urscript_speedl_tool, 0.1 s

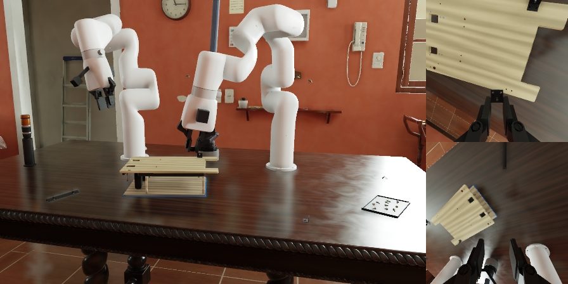R -376 101 1236, 22 97 -5, -79 21 58, 40. L -59 216 1073, -20 98 6, 96 18 23, 19. Camera 386, 0 19 98, 100 -1 0

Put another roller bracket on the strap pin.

speedl(in_tool([0.029, 0.110, -0.033, -0.49, 0.09, -0.80]), a=5) # right
rq_move(139) # right
speedl(in_tool([-0.053, 0.034, 0.043, -0.56, -0.27, 0.55]), a=5) # left
rq_move(223) # left
